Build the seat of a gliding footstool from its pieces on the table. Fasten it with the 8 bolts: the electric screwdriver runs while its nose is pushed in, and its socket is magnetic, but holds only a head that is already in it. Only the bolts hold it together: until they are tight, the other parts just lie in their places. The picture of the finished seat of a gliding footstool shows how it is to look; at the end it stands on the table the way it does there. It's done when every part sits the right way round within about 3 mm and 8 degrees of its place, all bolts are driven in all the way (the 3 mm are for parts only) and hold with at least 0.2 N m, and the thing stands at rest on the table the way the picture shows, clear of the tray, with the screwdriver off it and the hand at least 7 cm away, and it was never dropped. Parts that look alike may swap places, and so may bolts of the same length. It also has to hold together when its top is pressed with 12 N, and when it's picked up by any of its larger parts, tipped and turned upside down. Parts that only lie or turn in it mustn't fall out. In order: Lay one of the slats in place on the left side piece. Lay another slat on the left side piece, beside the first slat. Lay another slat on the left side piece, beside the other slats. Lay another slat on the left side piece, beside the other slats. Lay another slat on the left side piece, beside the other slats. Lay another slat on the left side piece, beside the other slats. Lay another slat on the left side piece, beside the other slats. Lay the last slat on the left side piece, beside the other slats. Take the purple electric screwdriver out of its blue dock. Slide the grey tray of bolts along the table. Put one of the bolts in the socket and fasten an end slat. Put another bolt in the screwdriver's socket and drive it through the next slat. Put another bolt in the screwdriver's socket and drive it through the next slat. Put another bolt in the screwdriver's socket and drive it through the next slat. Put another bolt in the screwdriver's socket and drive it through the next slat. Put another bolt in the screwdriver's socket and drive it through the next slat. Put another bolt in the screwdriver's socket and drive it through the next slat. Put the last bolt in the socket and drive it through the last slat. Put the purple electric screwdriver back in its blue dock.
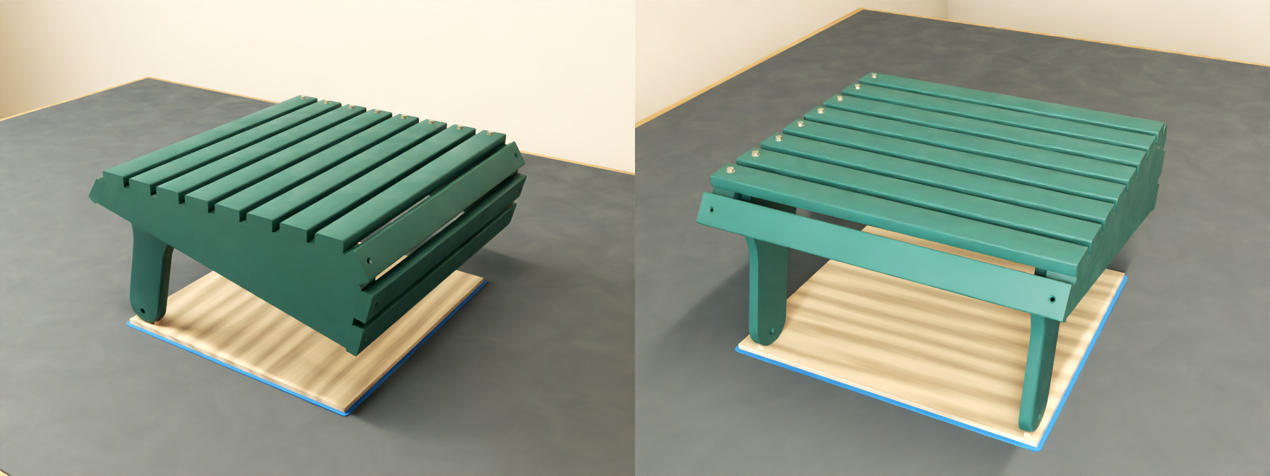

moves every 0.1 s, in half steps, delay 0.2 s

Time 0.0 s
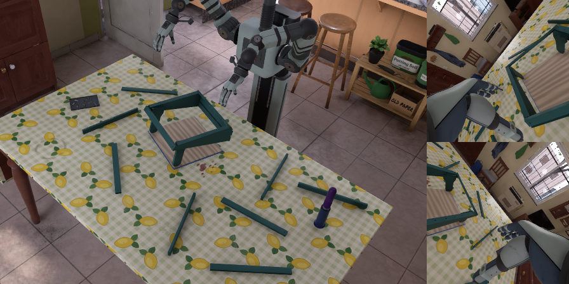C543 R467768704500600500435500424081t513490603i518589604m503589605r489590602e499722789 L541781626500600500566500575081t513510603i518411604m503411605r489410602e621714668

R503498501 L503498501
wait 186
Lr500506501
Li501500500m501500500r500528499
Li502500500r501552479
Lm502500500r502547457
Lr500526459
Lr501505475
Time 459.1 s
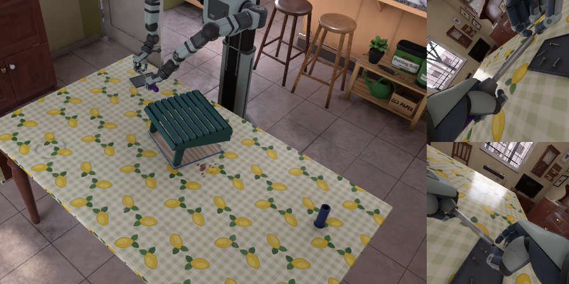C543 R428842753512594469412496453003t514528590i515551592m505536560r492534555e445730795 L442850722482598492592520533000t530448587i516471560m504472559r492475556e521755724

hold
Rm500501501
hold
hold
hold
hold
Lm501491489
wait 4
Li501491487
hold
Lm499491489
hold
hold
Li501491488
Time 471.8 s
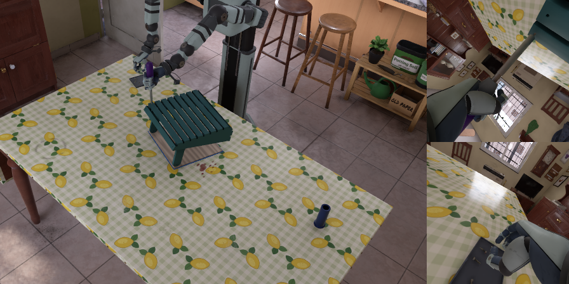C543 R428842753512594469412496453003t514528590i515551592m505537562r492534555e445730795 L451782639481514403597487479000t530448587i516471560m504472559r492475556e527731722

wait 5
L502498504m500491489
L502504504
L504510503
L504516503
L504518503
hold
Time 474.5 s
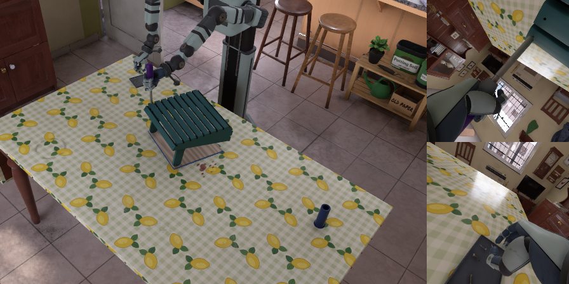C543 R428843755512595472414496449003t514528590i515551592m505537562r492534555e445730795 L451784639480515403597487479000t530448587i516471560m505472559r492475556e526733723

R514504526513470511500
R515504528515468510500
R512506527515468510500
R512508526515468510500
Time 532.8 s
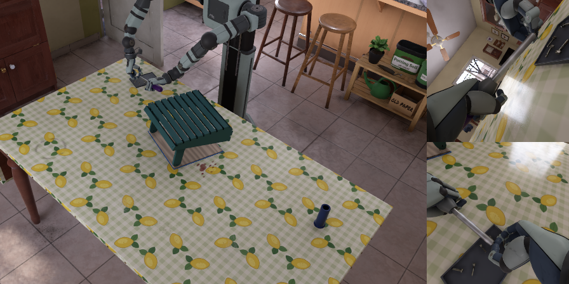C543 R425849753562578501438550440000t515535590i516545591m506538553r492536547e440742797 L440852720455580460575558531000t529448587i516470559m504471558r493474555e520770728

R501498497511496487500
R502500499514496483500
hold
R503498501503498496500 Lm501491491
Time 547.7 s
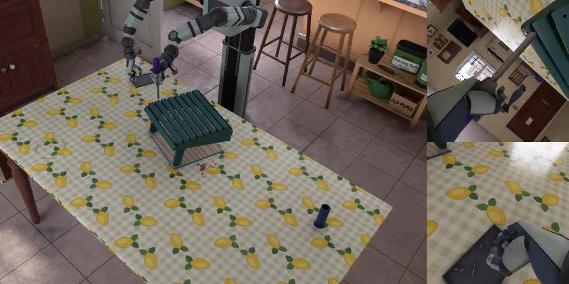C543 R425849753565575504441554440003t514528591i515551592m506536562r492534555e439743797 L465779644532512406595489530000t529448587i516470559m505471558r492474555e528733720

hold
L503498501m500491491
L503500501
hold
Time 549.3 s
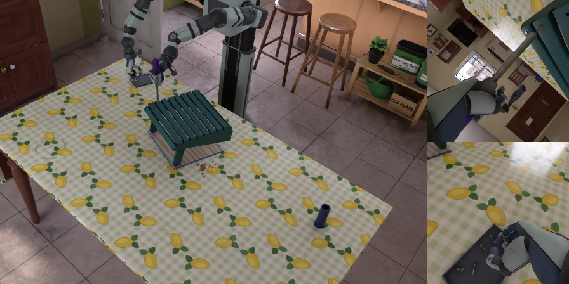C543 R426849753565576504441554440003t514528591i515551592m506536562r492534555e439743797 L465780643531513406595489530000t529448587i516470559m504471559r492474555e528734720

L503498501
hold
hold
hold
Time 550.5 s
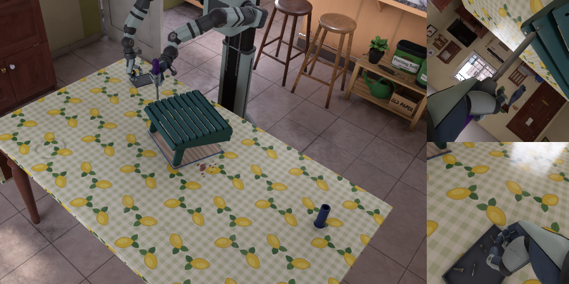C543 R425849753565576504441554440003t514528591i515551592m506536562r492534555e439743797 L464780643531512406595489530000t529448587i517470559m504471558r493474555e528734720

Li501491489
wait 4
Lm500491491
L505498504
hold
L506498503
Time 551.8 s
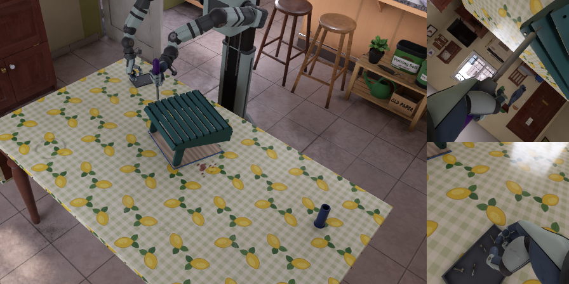C543 R425849753565575504441554440003t514528591i515551592m506536562r492534555e439743797 L465780643531512406595489530000t529448587i517470559m504471559r493474555e528734720

hold
L502500499i501492488m501491490
hold
L506500499
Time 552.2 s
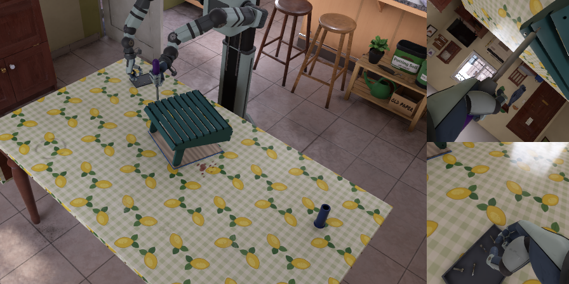C543 R425849753565576504441554440003t514528591i515551592m506536562r492534555e439743797 L465780643532512406595489530000t529448587i517470559m504471559r492474555e527735720

L507498501
L508498502
L507498505m500491490
L505500504
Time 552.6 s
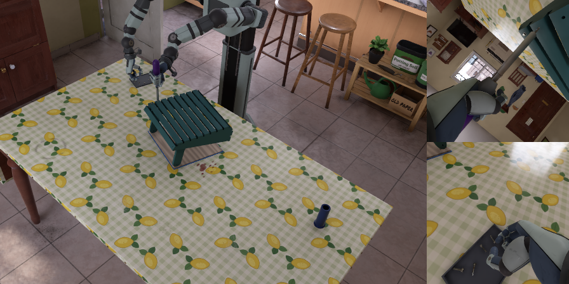C543 R425849753565575504441554440003t514528591i515551592m506536562r492534555e439743797 L465781643531512406595489530000t529448587i516470559m505471559r492474555e528735720

L503500505
L500500504m499491490
L499500503
L500500500
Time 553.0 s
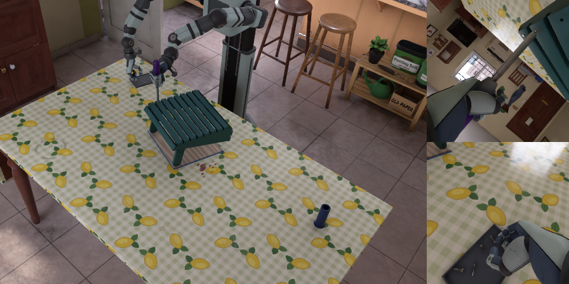C543 R425849753565576504441554440003t514528591i515551592m506536562r492534555e439743797 L465781643532512406595489530000t529448587i516470559m505471558r492474555e528735720

L502498499
L504498498
L506498499
L510498501
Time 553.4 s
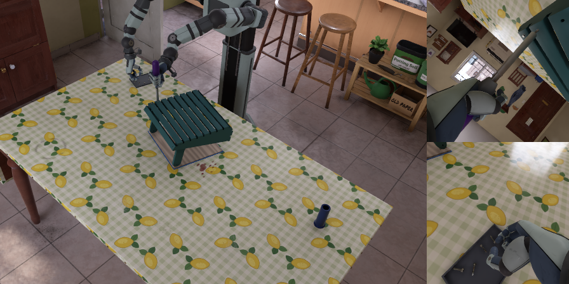C543 R426849753565576504441554440003t514528591i515551592m506536562r492534555e439743797 L464782643531512406595489530000t529448587i516470559m504471558r492474555e527736720

L509498504
hold
L505500504
Li501491489
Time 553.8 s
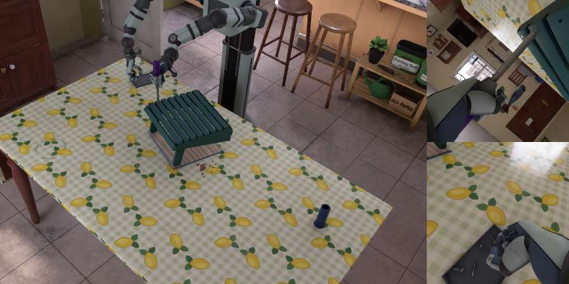C543 R425849753565575504441554440003t514528591i515551592m506536562r492534555e439743797 L465782643531512406595489530000t529448587i516470559m504471558r492474555e528735720

L501500502
L501502502m501491491
L503504501
L504504503
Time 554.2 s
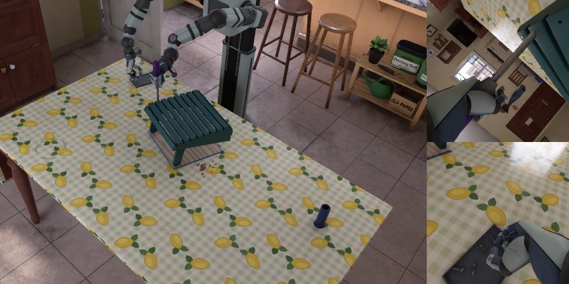C543 R425849753565576504441554440003t514528591i515551592m506536562r492534555e439743797 L465782643532512406595489530000t529448587i516470559m504471558r492474555e527735720

L503498501
L503498501
Lm500491490
Li502492489
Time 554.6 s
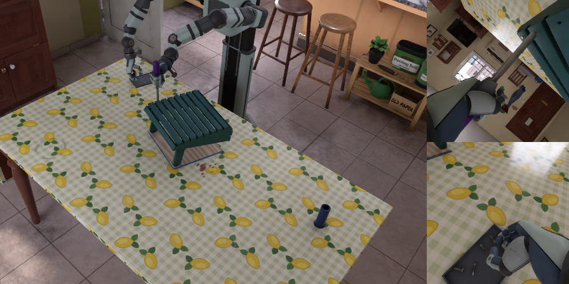C543 R426849753565576504441554440003t514528591i515551592m506536562r492534555e439743797 L465782643532513406595489530000t529448587i516470559m505471559r492474555e527736720

hold
hold
hold
hold
Lm499491490
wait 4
Lm500491490
L504502503
L504506503
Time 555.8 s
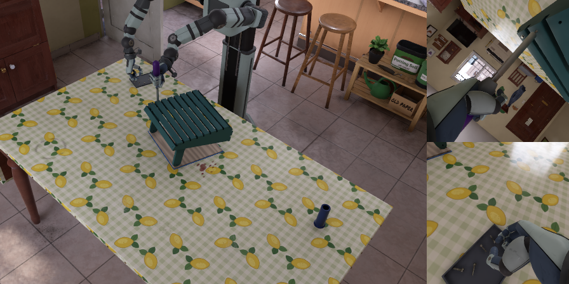C543 R426849753565576504441554440003t514528591i515551592m506536562r492534555e439743797 L465782643531513406595489530000t529448587i517470559m504471559r492474555e527736720

L504510503
L503510501
L503510501i501492488
L503512501
hold
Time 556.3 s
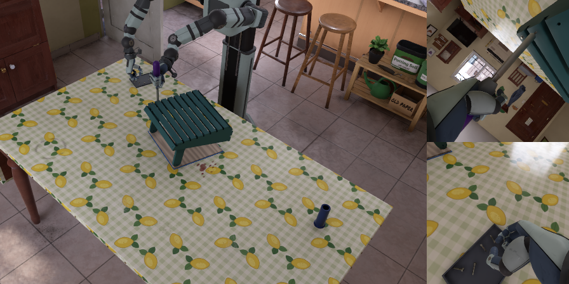C543 R426849753565576504441554440003t514528591i515551592m506536562r492534555e439743797 L465783643532513406595490530000t529448587i517470559m504471559r492474555e527736720

Lm501491490
hold
hold
hold
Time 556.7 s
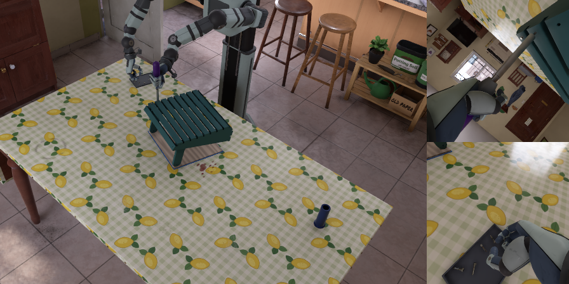C543 R426849753565576504441554440003t514528591i515551592m506536562r492534555e439743797 L465783643532513406595490530000t529448587i516470559m504471558r492474555e527737720

Li501491489
Le478506523
hold
hold
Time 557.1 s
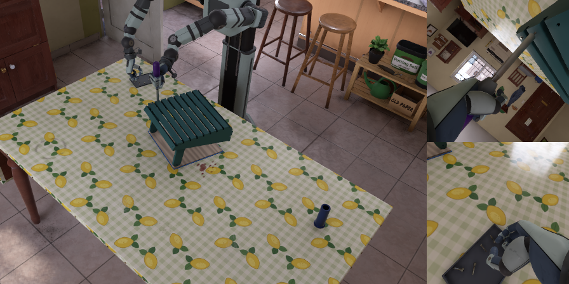C543 R426849753565576504441554440003t514528591i515551592m506536562r492534555e439743797 L465783643532513406595490530000t529448587i516470559m505471558r492474555e527737720

L504510503
R504498500500502504500 Lm500491491
R505500502500504509500
R509500504501506518500
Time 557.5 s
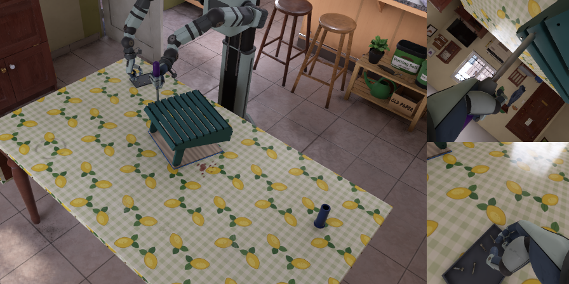C543 R426849753565576504441554440003t514528591i515551592m506536562r492534555e439743797 L465783643531513406595489530000t529448587i516470559m505471558r492474555e525736723

R508500507502510524500
R512500509500514530500 L504510503
R513502511499518532500 Lr500491489
R514502513499520532500
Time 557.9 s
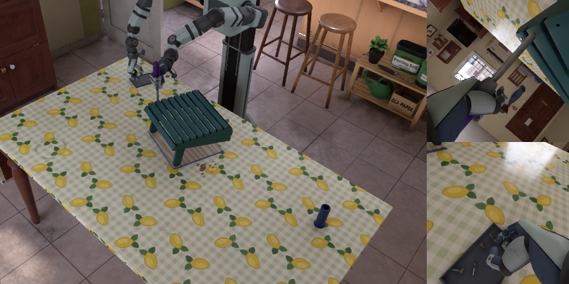C543 R426850754557582501433547443003t514528591i515551592m506536562r492534555e442739795 L465783643532513406595489530000t529448587i516470559m505471559r492474555e525736723

R514502513498522530500
R514502513497524529500 L501510502m499491490
R516502512497526529500
R517502511498528526500
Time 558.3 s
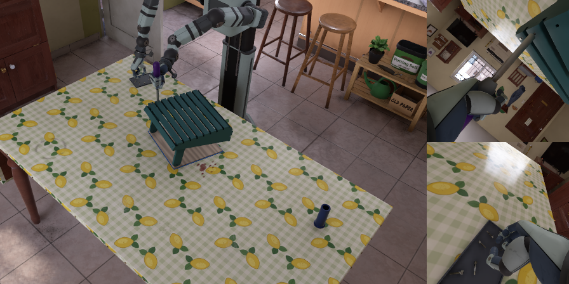C543 R428851756539592495418532452003t514528591i515551592m506536562r492534555e449733789 L465784643532513406595490530000t529448587i516470559m505471559r493474555e525736723

R518502513497530524500
R517500511497534520500 Li502492489
R516498509498536517500 L502510504
R516496509499536514500 Lm501491490
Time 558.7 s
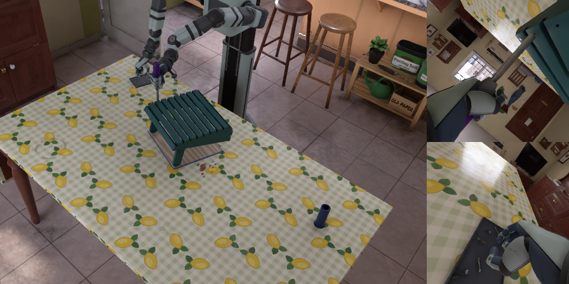C543 R430851758519597488406514469003t514528591i515551592m506536562r492534555e457733782 L465784643532513406595489530000t529448587i516470559m504471559r493474555e525736723

R518494508499536512500 Lr499491489
R514494506500538509500e517516484
R514494504501540506500e502516495
R512492505504540503500
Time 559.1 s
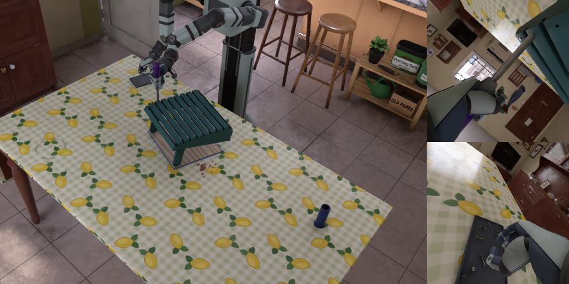C543 R433851760502599483400502497003t514528591i515551592m506536562r492534555e464736776 L465784643532513406595490530000t529448587i517470559m505471558r493474555e525736723

R511492503504540500500 L502510504
R511490499506538499500
R511492499507538496500
R508492498509536495500
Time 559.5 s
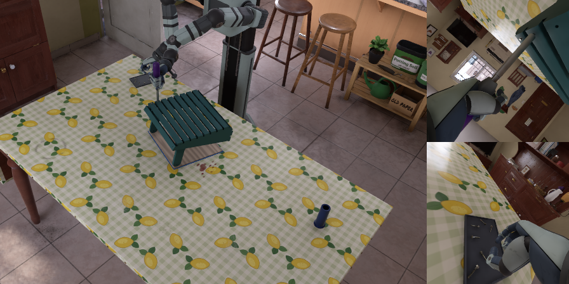C543 R435849761495599485403499525003t514528591i515551592m506536562r492534555e465738775 L465784643531513406595489530000t529448587i517470559m505471558r492474555e525736723

R506494499511536494500
R506496499510532493500
R504498498510530493500
R502504499508524493500 L502510504
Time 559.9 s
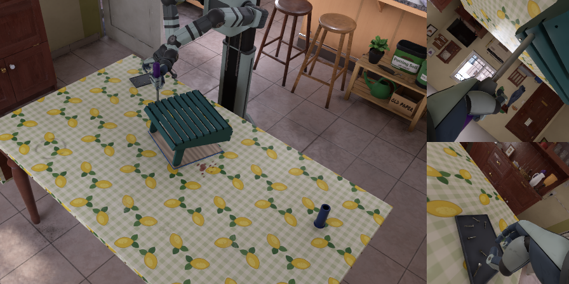C543 R437848761495600493413499550003t514528591i515551592m506536562r492534555e467739774 L465784643531513406595490530000t529448587i517470559m505471558r492474555e525736723

R502510499506516494500
R501520502504510495500
R500526500
R500520500
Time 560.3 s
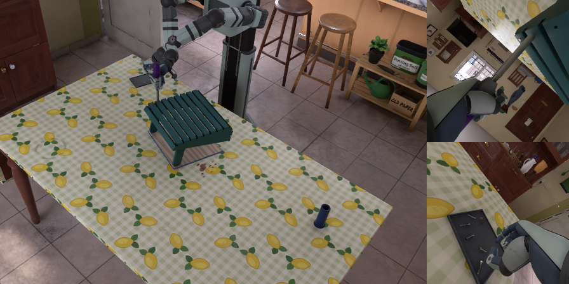C543 R438849761499600499424500564003t514528591i515551592m506536562r492534555e466742773 L465784643531513406595490530000t529448587i517470559m505471558r492474555e525737723

R500508500 Lm499491491
hold
hold
hold
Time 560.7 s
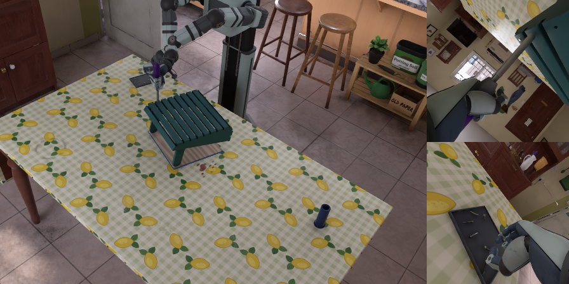C543 R438852760500600500425500566003t514528591i515551592m506536562r492534555e466746773 L465784643531513406595490530000t529448587i517470559m505471559r492474555e525737723

Li501491489
Lm500491490
L502510504
Lm501491490
